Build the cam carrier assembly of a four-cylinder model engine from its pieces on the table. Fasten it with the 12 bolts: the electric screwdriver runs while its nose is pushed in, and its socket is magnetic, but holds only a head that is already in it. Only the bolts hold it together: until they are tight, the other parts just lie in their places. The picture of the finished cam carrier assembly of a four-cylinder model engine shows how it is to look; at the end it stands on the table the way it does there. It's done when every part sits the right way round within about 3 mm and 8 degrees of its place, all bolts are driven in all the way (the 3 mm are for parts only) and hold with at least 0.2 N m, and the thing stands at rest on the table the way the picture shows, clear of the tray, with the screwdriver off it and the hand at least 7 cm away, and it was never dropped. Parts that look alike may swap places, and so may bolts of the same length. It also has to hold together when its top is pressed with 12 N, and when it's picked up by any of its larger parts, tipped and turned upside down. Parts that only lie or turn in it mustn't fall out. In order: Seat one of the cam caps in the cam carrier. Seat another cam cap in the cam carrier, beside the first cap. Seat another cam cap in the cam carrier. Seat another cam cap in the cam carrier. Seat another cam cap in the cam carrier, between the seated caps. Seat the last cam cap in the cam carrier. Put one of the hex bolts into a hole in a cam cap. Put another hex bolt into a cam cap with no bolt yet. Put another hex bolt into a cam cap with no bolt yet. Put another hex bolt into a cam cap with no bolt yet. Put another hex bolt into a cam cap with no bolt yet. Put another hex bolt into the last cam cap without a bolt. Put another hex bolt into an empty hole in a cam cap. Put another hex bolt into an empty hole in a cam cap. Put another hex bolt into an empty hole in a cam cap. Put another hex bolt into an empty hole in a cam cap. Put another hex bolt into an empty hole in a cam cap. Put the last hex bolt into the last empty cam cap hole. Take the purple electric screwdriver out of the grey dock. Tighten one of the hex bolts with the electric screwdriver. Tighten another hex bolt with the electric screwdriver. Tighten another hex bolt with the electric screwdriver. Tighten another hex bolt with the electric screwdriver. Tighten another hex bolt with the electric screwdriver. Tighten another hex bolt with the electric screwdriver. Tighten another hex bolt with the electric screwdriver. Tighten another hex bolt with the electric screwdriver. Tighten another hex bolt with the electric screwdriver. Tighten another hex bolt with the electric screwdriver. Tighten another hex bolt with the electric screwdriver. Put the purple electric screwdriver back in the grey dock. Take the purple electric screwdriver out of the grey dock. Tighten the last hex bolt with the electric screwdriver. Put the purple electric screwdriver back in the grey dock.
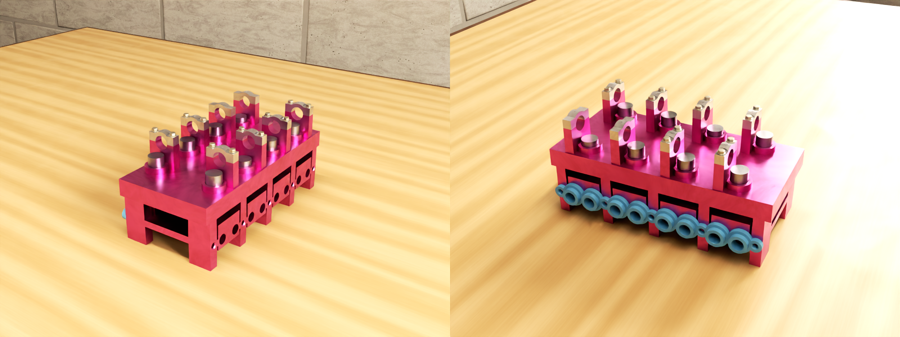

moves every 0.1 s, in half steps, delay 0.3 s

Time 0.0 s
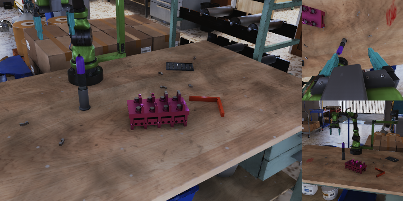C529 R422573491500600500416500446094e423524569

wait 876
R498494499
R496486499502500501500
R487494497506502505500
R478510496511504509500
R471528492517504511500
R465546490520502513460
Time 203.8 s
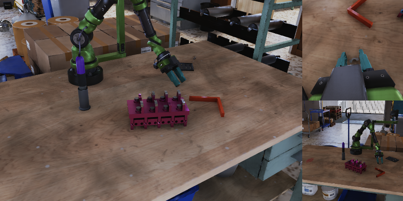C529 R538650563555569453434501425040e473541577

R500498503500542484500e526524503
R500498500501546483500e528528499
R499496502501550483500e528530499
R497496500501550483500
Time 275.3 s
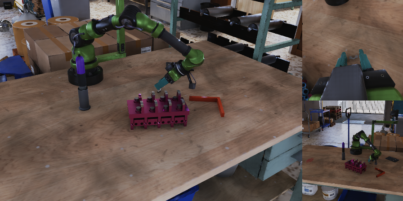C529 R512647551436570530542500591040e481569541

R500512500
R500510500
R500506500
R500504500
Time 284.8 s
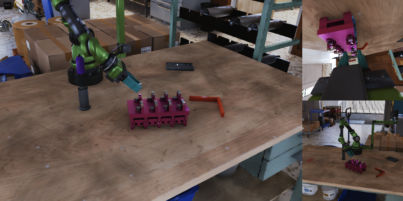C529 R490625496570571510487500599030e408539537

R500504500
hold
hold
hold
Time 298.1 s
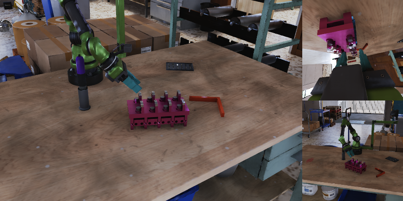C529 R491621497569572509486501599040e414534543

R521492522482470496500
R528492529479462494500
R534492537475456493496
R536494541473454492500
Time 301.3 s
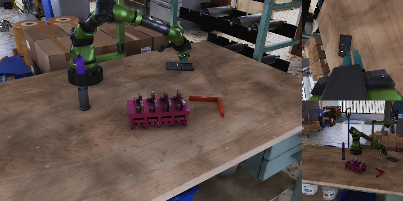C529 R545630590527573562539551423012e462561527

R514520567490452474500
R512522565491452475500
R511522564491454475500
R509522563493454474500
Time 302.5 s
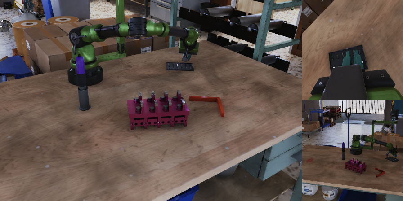C529 R552644626503576565600502493012e489581545

R499520504
R497512500
hold
hold
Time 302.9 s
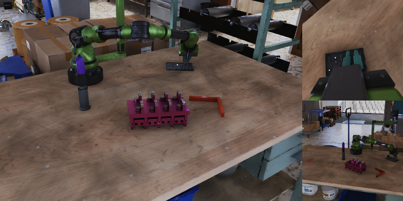C529 R552649629502577564600500497012e491584547

hold
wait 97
R503506500
R503510500
R500510500
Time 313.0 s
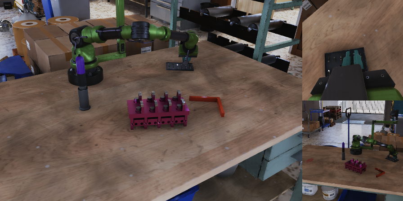C529 R552649629502577564600500497012e491584547

R500508500
R500508500
R500508500
hold
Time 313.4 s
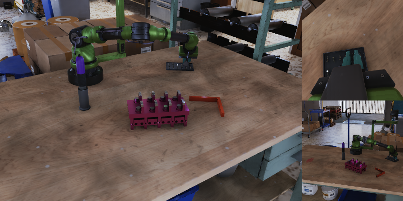C529 R552651629502577564600500497012e491585547

R500502500
hold
R500502500
hold
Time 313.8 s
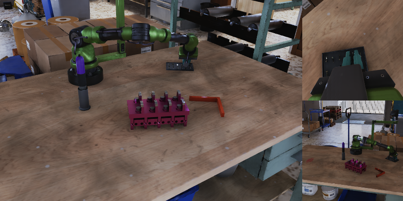C529 R552652629502577564600500497012e491586547

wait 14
R500500500500498500488
hold
R500500500500500500500
hold
hold
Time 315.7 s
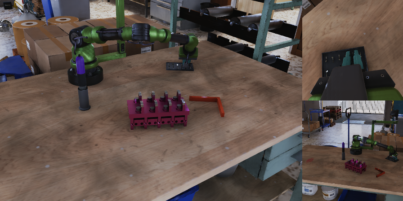C529 R552652629502577564600500497012e491586547

hold
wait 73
R500496500
R500484500
R501472498
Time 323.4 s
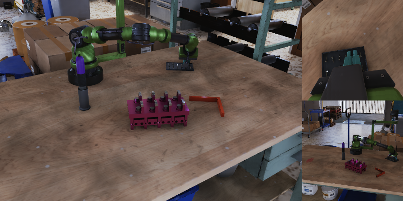C529 R552652629502577564600500497006e491586547

R499466494
R501462483497500500500
R499462466488500503500
R497462445478500506500
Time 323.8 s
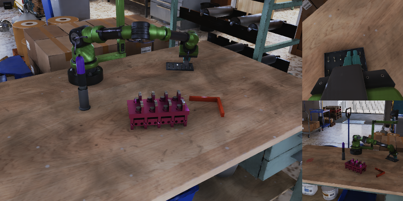C529 R552647628502577564600500497006e490583547

R496460421472502506500
R495460405469502507500
R492464397468502508500e476452502
R488468395467504510500
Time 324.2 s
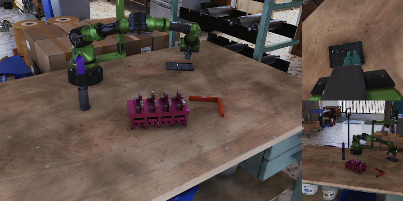C529 R551638617500585553600502496006e487572547

R488470392468504508500
R485474389470504509500
R482476392470506509500
R480478393471508508500
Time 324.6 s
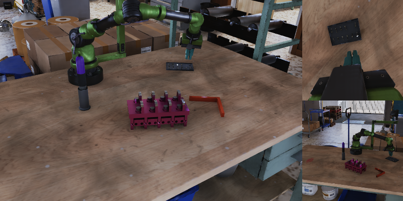C529 R549631594496595531599507492006e481562547

R475480392471508508500
R472482392471508511500e480478497
R471482394471508511500
R468482394473510509500
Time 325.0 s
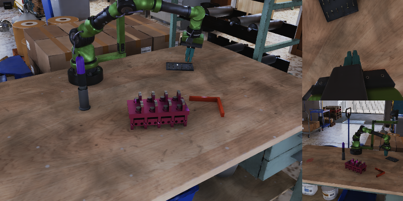C529 R545626570491599511598510485006e476555547

R464482396473510509500
R462484396473510509500
R462484396474512507500
R459486397474514507500e482490491
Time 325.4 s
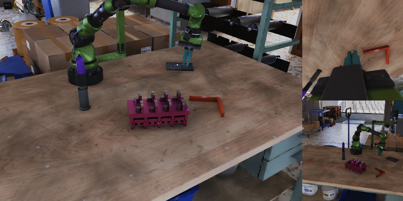C529 R537621545484598489596513474006e471550547

R456490400473514509500
R452492402473516509500
R451494403474516507500
R448496404474518507500
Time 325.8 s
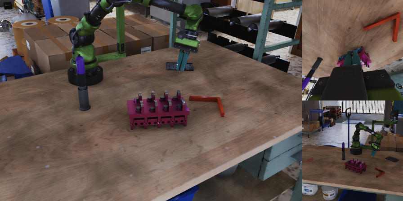C529 R529619525477594474592512464006e467548546

R447498405474518507500
R447502408474520507500e494508482
R448506414475522509500
R454510426477520507500
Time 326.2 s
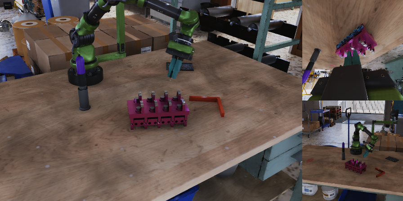C529 R518618504468586460586509450006e464547544

R465514445481516505500
R477518462486512505500
R486520476
R493518489
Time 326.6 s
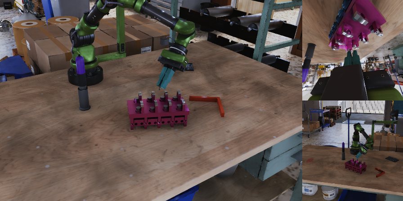C529 R509620488457577452577504436006e465550541

R495514496
R500512500
R500510500
R500508500
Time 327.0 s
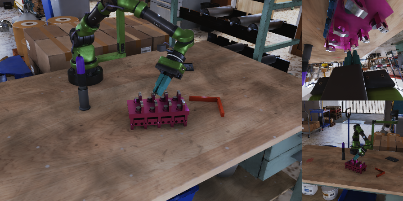C529 R506624484455575451575503434006e465552539

hold
R500502500
hold
hold
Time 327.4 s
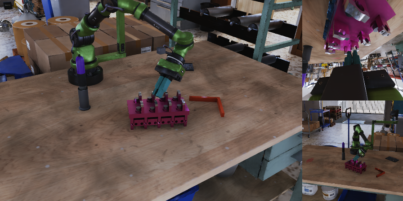C529 R506625484455575451575503434006e466552538

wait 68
R502502501
R502504504
R502504504
R500506503
R500506500
hold
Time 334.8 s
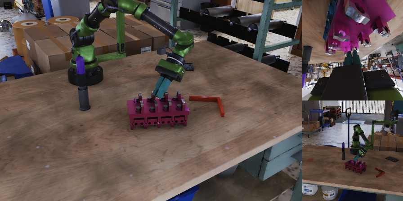C529 R507626485455575451575503434006e466552539

hold
R500502500
hold
R500502500
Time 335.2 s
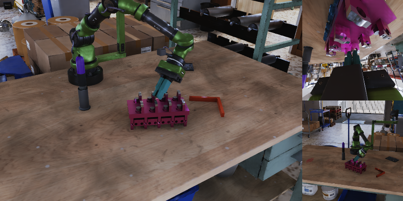C529 R507627485455575451575503434006e466553538

hold
R500502500
hold
hold
hold
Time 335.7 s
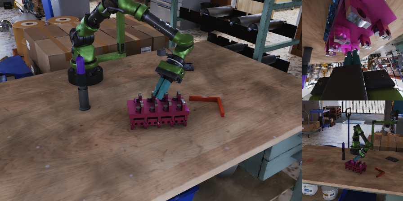C529 R507627485455575451575503434006e466553538

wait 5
R500502500
hold
R500502500
hold
hold
hold
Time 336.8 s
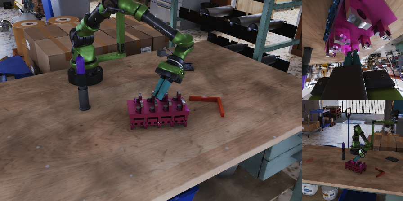C529 R507628485455575451575503434006e466553538

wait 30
R503504500
R503508500
hold
R500504500
R500504500
R500504500
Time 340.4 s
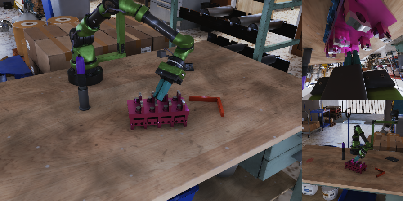C529 R507629485455575451575503434006e467554538

hold
R500502500
hold
hold
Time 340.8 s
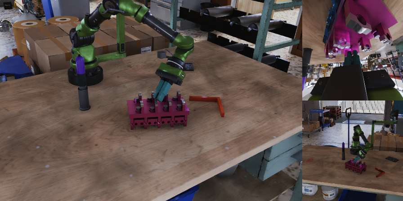C529 R507630485455575451575503434006e467554538

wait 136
R500500500500500500515
R500500500500500500505
hold
hold
hold
hold
R500498500
R500488500
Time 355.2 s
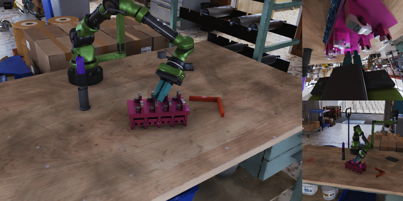C529 R507630485455575451575503434011e467554538

R500476500
R500466500
R500460503
R504460508503500500500e492488507
R512468517506496499500
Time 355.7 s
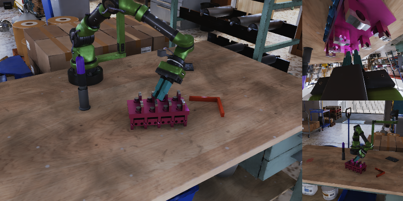C529 R507626485455575451576503435011e466552539

R521474532514492498500
R529482551525486497500
R540488572534480496500
R549492589539478495500
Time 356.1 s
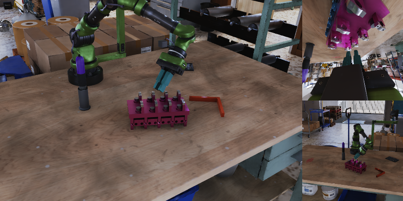C529 R509618488456576453577504436011e465549541

R552498599541478494500
R548506604539480492500
R544508606537482491500e506506499
R543510607536482493500
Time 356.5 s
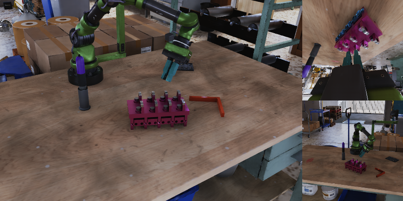C529 R518616505465588468586517451011e465548544

R540512608535484491500
R539514609533484490500
R538516608530486491500
R533518610530488491500
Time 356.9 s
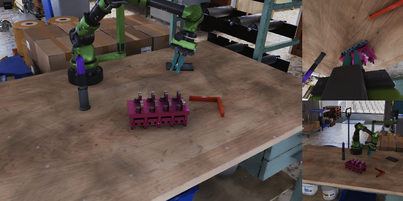C529 R528618528473596490592523469011e467549544

R528520611530488491500e513520490
R523520610530488491500
R522520608529490489500
R520520607529492489500
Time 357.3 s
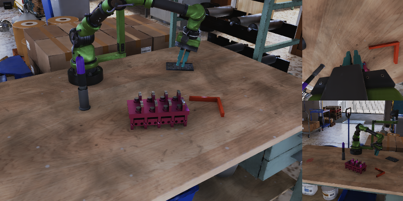C529 R535621552480597510596522484011e471553544

R516522609527494491500
R512524608526494490500
R509526609526494490500
R506528606526496490500
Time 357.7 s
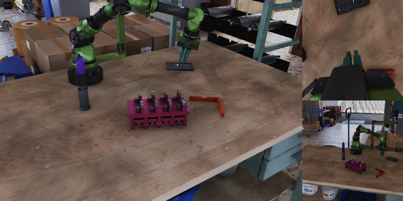C529 R539626575485595529598517496011e474557543

R503532606523498490500
R502534605523498490500
R501538602523500490500e525544497
R498542597523502490500
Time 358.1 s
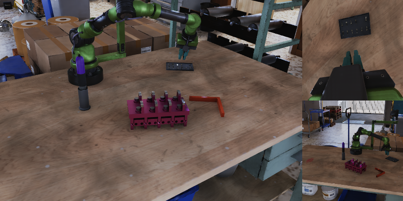C529 R541632599490588546599510502011e478563543

R497542582519502492500
R496538563513502493500
R498536542509502495500
R499530524
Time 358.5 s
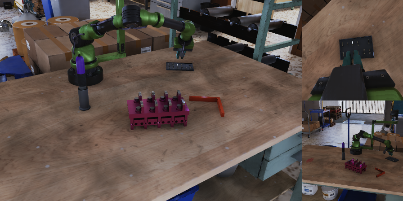C529 R541640621496580560600503503011e484572543

R499524512
R500520503
R500512500
hold
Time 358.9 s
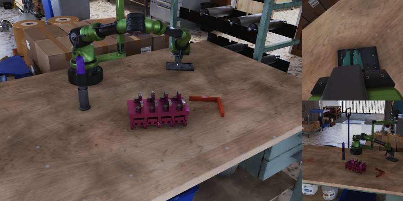C529 R540647629498577564600500502011e487576544

hold
hold
hold
hold
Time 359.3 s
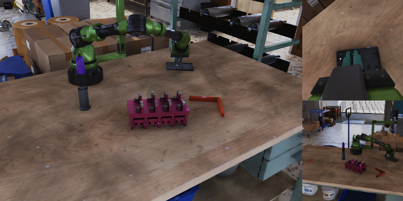C529 R540649629499577564600500502011e487577544

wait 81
R500502500
R500506500
R500512500
R500512500
R500508500
R500504500
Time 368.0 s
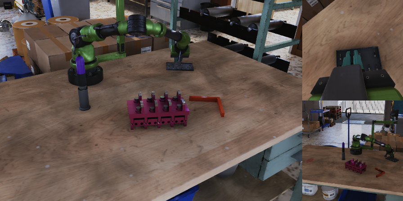C529 R540651629499577564600500502011e487578544

R500504500
hold
hold
R500502500
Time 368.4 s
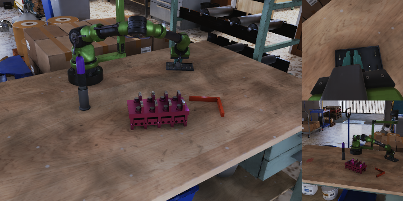C529 R540652629499577564600500502011e488579544

hold
hold
hold
hold
hold
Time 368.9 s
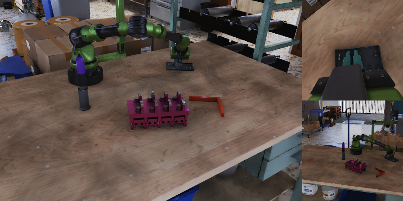C529 R540652629499577564600500502011e488579544

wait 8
R500500500500498500489
hold
hold
hold
hold
hold
hold
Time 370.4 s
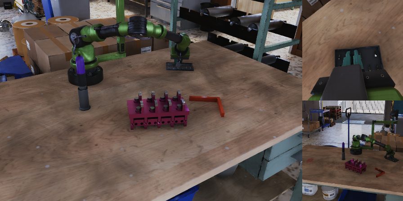C529 R540652629498577564600500503007e488579544

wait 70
R500492500
R500482500
R500472497
R501466493
R502464481494502501500
